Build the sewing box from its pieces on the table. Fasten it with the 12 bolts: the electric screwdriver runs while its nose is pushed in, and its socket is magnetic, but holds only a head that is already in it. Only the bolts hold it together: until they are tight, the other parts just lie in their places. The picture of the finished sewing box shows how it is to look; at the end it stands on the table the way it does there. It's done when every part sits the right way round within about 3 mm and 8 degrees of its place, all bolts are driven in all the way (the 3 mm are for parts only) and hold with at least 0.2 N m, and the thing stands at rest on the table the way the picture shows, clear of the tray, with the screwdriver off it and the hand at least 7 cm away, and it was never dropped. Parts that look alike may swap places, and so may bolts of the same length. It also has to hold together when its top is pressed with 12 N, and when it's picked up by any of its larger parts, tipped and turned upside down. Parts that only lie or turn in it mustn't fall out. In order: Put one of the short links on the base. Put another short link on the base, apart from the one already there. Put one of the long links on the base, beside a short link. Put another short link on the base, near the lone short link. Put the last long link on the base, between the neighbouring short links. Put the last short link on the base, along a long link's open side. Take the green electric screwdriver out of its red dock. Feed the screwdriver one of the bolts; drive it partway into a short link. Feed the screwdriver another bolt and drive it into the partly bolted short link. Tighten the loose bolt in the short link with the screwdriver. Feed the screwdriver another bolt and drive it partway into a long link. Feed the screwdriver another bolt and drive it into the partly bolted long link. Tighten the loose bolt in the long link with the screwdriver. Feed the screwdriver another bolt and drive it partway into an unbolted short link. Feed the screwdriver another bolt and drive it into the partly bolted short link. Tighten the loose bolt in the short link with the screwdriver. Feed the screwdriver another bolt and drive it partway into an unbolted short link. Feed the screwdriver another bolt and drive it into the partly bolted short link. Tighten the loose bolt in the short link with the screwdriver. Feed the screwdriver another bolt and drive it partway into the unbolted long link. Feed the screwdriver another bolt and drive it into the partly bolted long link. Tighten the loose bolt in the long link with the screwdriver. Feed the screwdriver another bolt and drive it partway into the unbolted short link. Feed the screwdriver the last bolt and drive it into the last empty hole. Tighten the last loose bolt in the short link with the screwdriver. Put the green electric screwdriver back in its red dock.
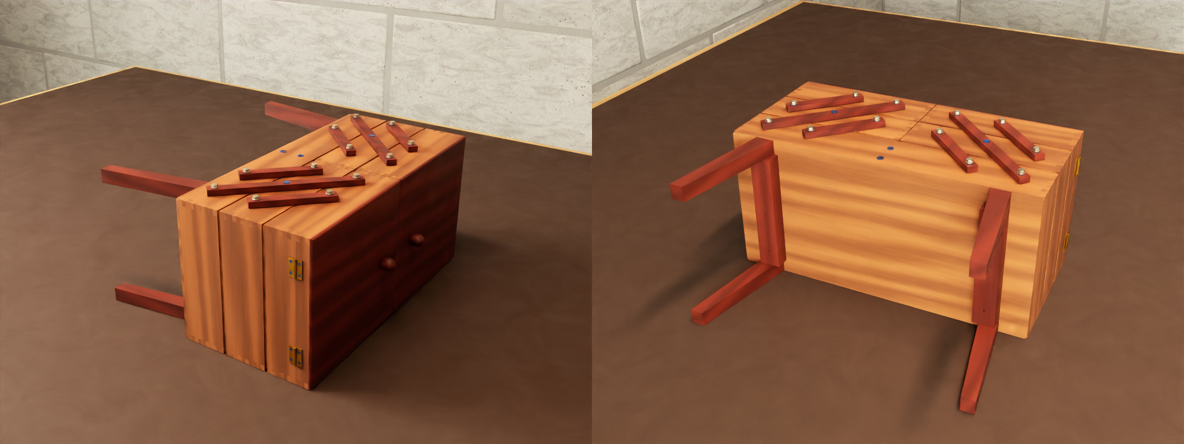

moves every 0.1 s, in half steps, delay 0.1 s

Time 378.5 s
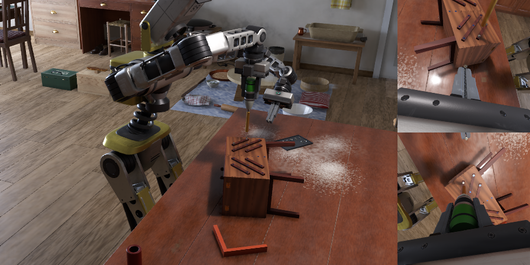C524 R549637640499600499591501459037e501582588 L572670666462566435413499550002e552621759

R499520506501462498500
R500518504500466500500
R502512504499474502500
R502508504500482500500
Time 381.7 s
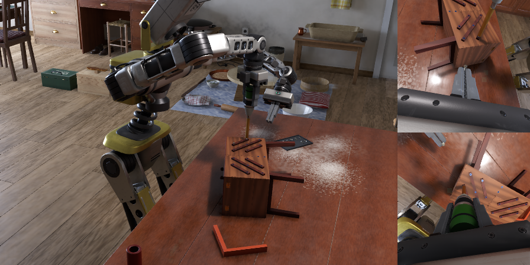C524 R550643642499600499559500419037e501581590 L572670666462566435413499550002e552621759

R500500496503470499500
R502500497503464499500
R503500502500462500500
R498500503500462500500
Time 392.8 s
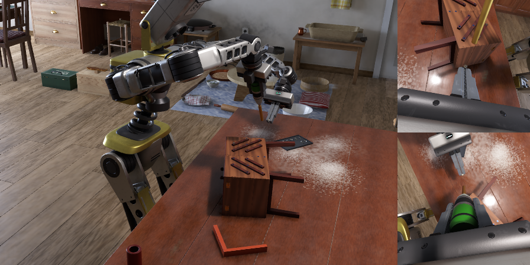C524 R557634644526587542583502445037e494590568 L572670666462566435413499550002e552621759

R519508507517488487500
R514512511510494492500
R507514511505496496500
R502512508
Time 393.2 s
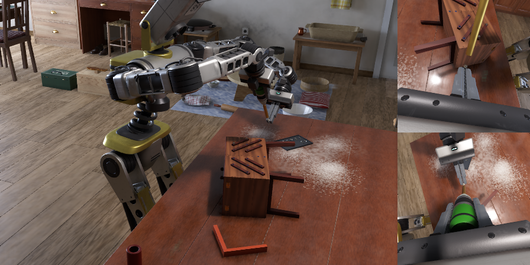C524 R561636646528581550587501450037e495596566 L572670666462566435413499550002e552621759

R502506504
R501502503
hold
L500498500
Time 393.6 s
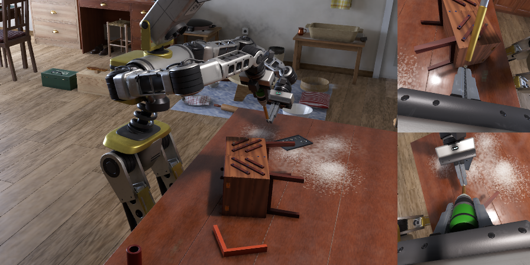C524 R561637646528581551587501450037e495597567 L572670666462566435413499550002e552621759

hold
hold
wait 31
Le499516502
hold
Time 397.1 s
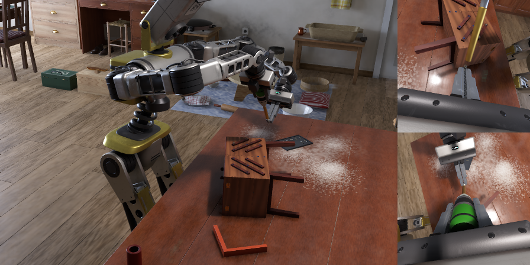C524 R561637646528581551587501450037e495597567 L572670666462566435413499550002e552622759

Le498520503
L500498500
hold
hold
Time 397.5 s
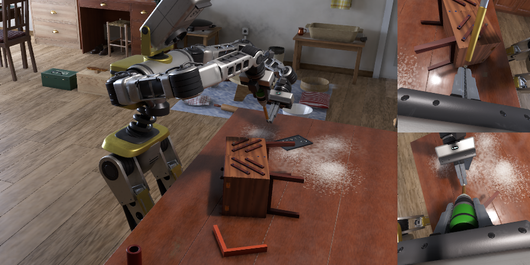C524 R561637646528581551587501450037e495599567 L572670666462566435413499550002e551624760

L500500500
hold
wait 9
R502500501
R504504505
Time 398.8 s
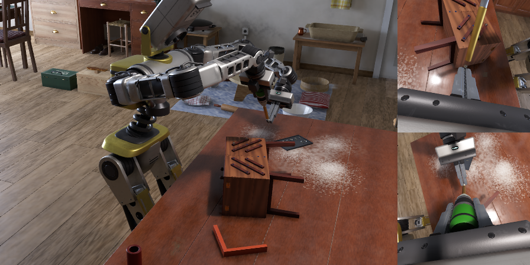C524 R561637646528581551587501450037e495599567 L572670666462566435413499550002e551624760

R507508509
R507508509
R505506508
R503506507
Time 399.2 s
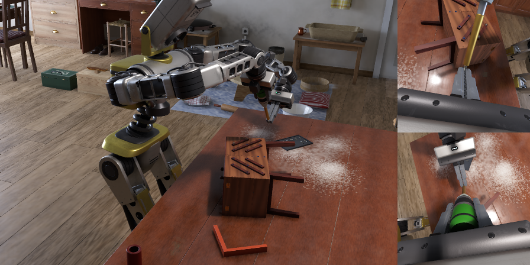C524 R562639648528581551587501450037e496600569 L573670666462566435413499550002e551624760

R503510507
R505512508
R505512508
R504510509
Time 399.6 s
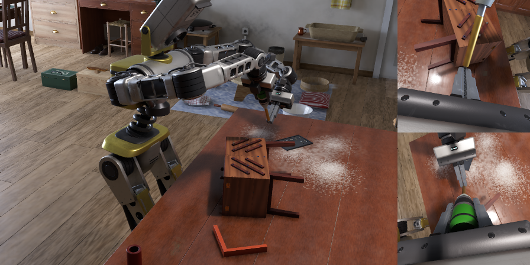C524 R563640649528582551587501450037e497601570 L573671666463567436413499550002e551624760

hold
R501508505
hold
R501506503
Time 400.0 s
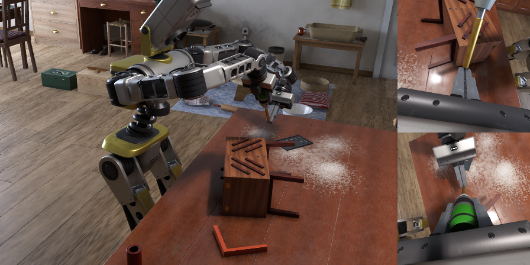C524 R563641649528582550587501450037e498601570 L573671667463567436413499550001e551624760

R500502500
R498498496
R498496496
R498496496
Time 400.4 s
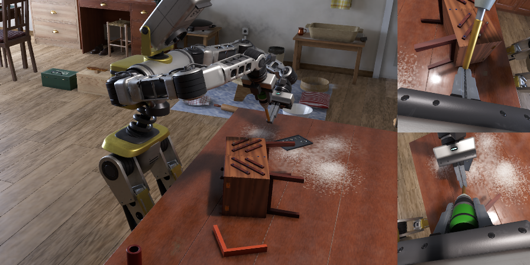C524 R563640649528581551587501450037e497601569 L573670666462566435413499550001e551624760

hold
hold
hold
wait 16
L500500500500500500514
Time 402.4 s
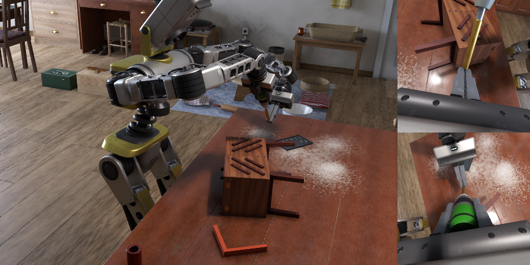C524 R563640648528581551587501450037e497601569 L572670666462566435413499550001e551624760

L500500500500500500510
hold
hold
R498496499
L500500500
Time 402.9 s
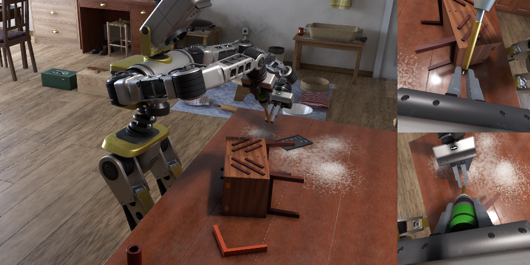C524 R563640648528581551587501450037e497601569 L573670666462566435413499550011e551624760

R496490495 L501496503
R494484490 L503492507
R491478488493500503500 L508490514501498498500
R489476487486500508500 L514490523507496497500
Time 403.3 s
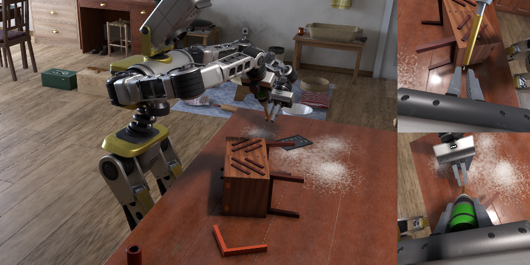C524 R562638646528583549587501450037e496599568 L573669667463566435413499549011e551624760

R490476489479500511500 L520496528516490493500
R491480488473500514500 L521510531529480487500
R491484488468500518500 L520524533539474481500
R493486489468500518500e515460558 L523534535544472482500
